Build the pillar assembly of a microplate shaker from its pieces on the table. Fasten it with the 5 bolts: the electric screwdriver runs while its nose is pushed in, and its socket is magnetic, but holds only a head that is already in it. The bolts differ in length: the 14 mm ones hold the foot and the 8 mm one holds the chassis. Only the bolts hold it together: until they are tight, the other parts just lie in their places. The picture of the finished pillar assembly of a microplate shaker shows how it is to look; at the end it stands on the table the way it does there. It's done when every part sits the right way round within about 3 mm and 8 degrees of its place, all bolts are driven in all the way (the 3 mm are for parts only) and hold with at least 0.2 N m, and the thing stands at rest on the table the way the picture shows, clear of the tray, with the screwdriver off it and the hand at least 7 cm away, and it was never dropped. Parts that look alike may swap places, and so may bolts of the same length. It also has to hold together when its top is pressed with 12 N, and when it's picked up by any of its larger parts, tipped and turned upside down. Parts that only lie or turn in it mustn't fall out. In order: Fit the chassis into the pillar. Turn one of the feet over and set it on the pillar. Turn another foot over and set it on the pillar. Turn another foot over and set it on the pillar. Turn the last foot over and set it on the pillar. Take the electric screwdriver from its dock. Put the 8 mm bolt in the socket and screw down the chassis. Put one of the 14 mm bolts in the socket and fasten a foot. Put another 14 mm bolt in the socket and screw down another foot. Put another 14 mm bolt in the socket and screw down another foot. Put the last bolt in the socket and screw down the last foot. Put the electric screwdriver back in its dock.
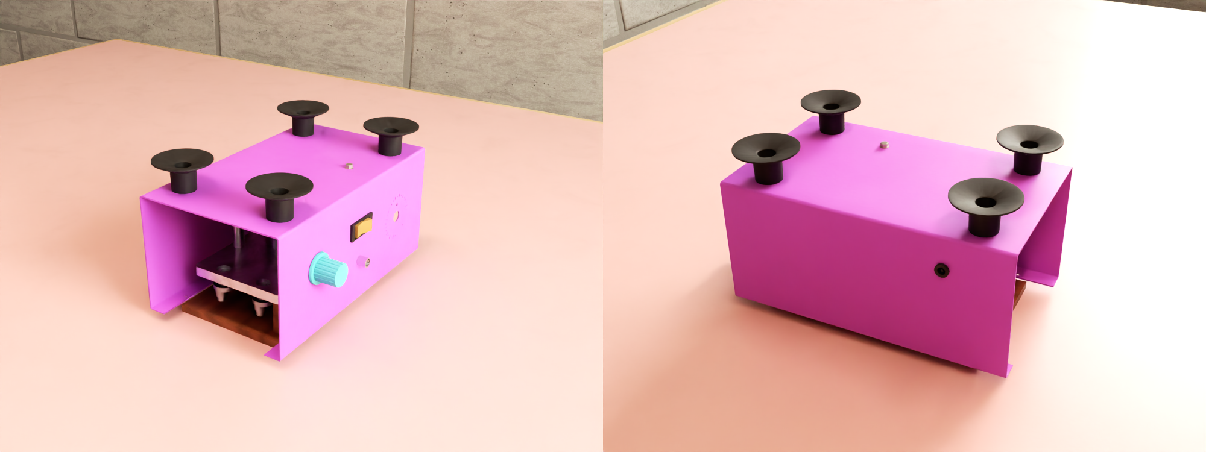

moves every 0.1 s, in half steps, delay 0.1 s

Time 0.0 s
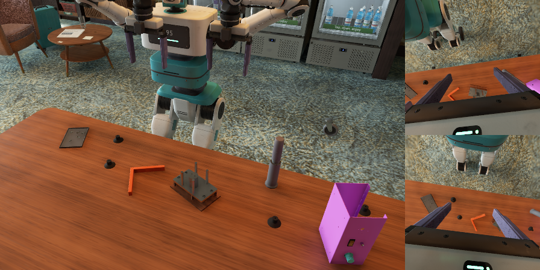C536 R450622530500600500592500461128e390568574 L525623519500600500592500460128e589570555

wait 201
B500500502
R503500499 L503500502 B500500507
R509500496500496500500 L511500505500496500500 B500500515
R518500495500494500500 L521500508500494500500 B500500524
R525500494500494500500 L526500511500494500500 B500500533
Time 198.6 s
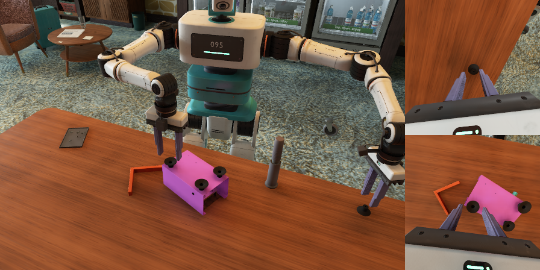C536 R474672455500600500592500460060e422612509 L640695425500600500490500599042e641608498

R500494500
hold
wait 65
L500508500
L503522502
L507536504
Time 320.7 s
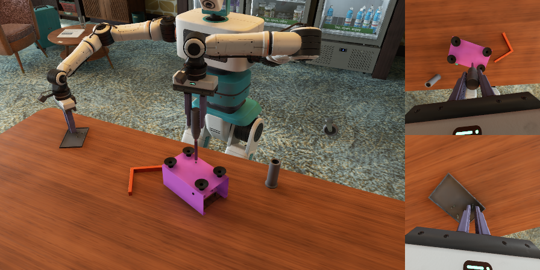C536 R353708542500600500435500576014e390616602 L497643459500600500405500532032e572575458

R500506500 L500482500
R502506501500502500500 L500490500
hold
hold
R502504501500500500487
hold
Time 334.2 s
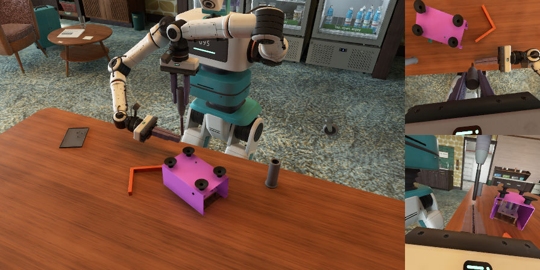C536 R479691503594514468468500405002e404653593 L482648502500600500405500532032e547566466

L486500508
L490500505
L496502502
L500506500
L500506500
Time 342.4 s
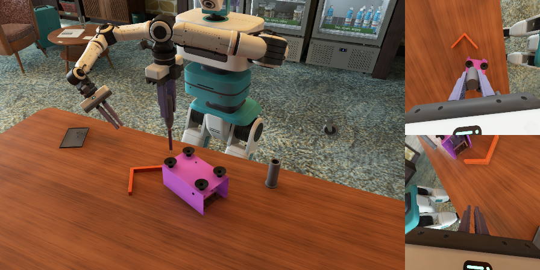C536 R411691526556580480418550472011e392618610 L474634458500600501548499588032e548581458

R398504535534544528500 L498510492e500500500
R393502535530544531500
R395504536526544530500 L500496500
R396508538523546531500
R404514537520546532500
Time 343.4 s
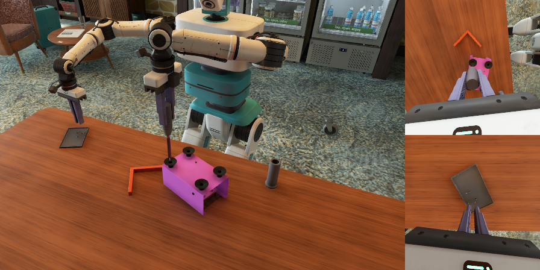C536 R363697543502600499415502553011e391613610 L474636454500600500548500588032e548582458

hold
hold
R500500500
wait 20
L502504501
L503510502
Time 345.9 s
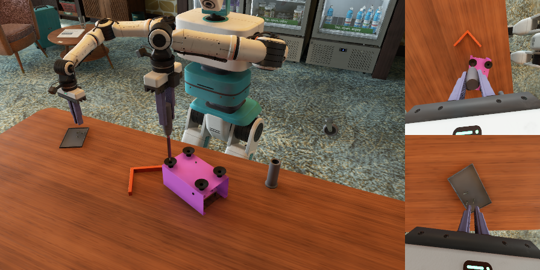C536 R362698543500600500416500554011e391613610 L474637454500600500548500588032e548582458

L504514500
L503516499
L500514500
L499508502
L499506502
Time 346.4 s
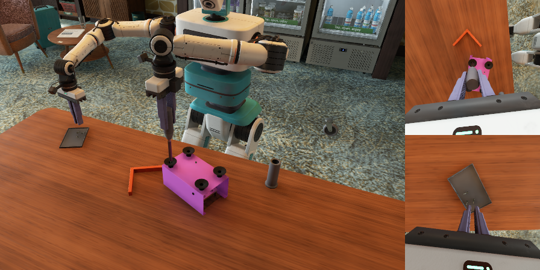C536 R362698543500600500416500554011e391613610 L474641454500600500548500588032e549584457

L502506501
L502506501
L502504501
L499504502
L501506503
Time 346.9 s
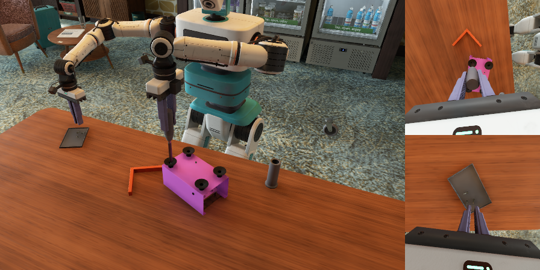C536 R362698543500600500416500554011e391613610 L475642454500600500548500588032e549584456

hold
hold
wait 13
L500502500
L499498497
L499498497
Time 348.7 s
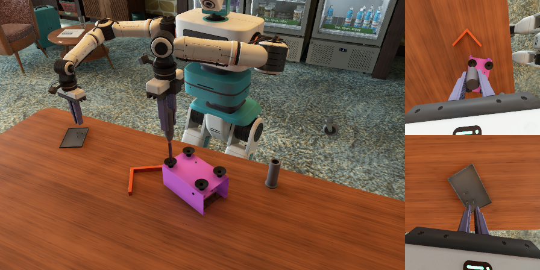C536 R362698543500600500416500554011e391613610 L475642455500600499548501588032e549584456

L500496500
L499498502
L499500502
L500504500
L500506500
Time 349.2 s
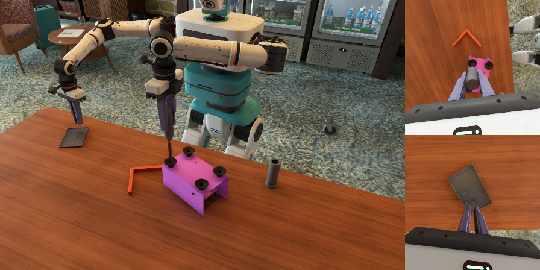C536 R362698543500600500416500554011e391613610 L474642454500600500548500588032e549585456

hold
hold
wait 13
L500502500
L500498500
L500496500
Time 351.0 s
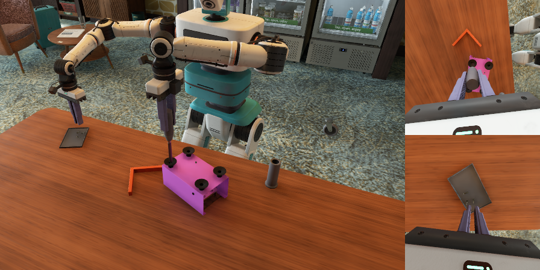C536 R362698543500600500416500554011e391613610 L474642454500600500548500588032e549585456

L500494500
hold
L497500501
L498504499
L500506500
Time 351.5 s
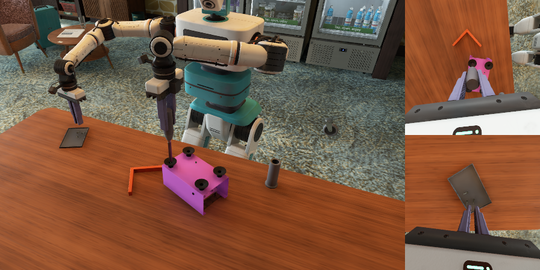C536 R362698543500600500416500554011e391613610 L474642454500600500548500588032e549584456

hold
hold
hold
hold
hold
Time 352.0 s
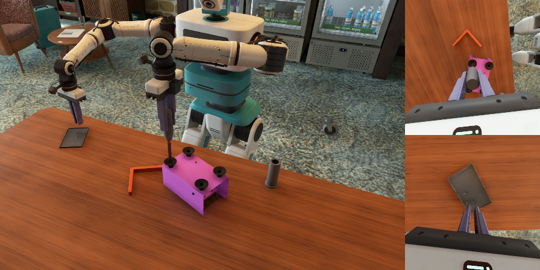C536 R362698543500600500416500554011e391613610 L474642454500600500548500588032e549585456

hold
hold
hold
L500498500
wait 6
L498494499
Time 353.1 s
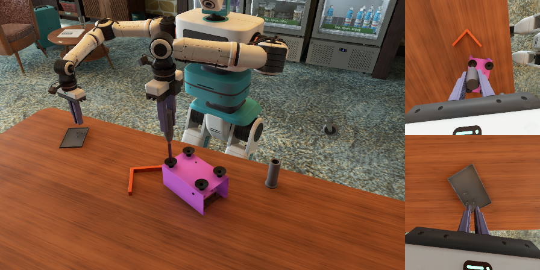C536 R362698543500600500416500554011e391613610 L474643454500600500548500588032e549585456

L498490496
L498490499
L502494501
hold
L502502501
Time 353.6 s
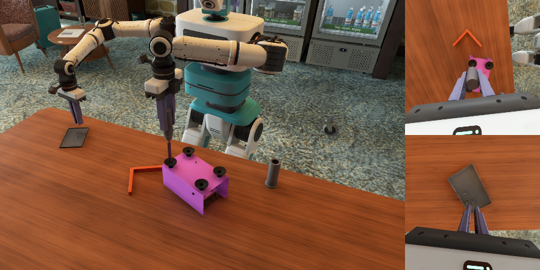C536 R362698543500600500416500554011e391613610 L474641454500600500548500588032e549584456

L501506503
L501508503
hold
hold
hold
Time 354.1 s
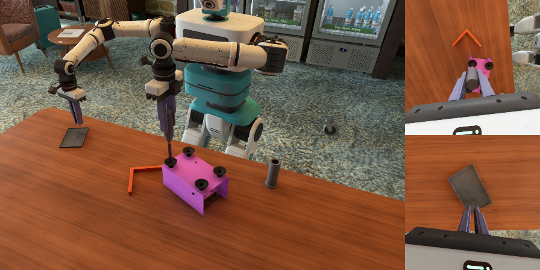C536 R362698543500600500416500554011e391613610 L474643454500600500548500588032e549585456

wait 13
L500500500
L500502500
L500504500
L500504500
L500504500
L501502498
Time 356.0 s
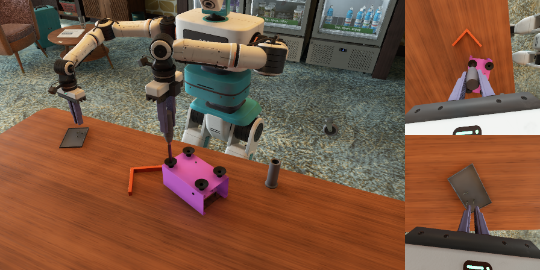C536 R362698543500600500416500554011e391613610 L474644454500600500548500588032e549585456

L501502498
L501504498
hold
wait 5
L500502500
L498498499
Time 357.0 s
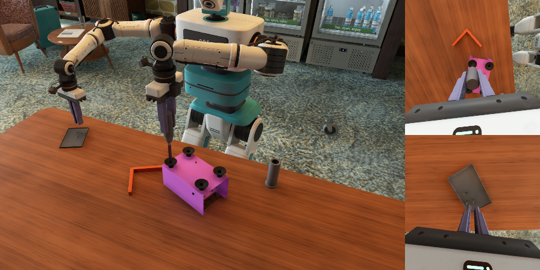C536 R362698543500600500416500554011e391613610 L474644454500600500548500588032e549586456

L498496499
L497496501
L498498503
L499502502
hold
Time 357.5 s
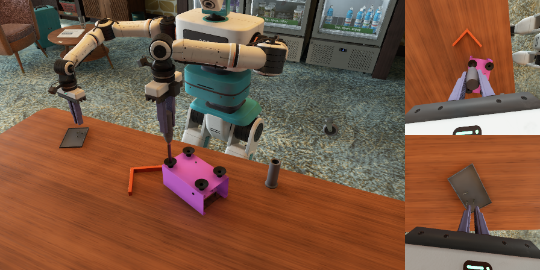C536 R362698543500600500416500554011e391613610 L474644454500600500548500588032e549586456

L500502500
hold
L499502497
L502502497
L503502499
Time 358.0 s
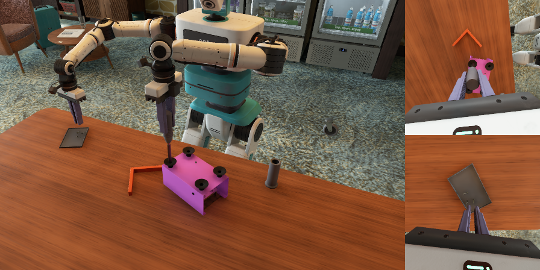C536 R362698543500600500416500554011e391613610 L474644454500600500548500588032e549586456

L504502500
L503502502
L501500503
L498500503
L496500502
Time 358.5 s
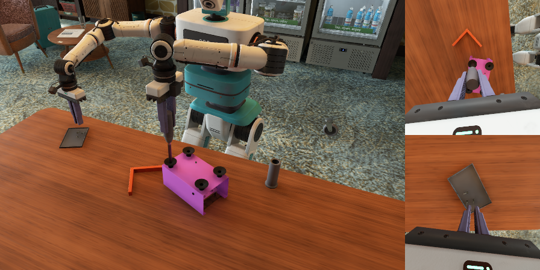C536 R362698543500600500416500554011e391613610 L474644455500600500548500588032e549586456

hold
L498498499
L499498497
hold
hold
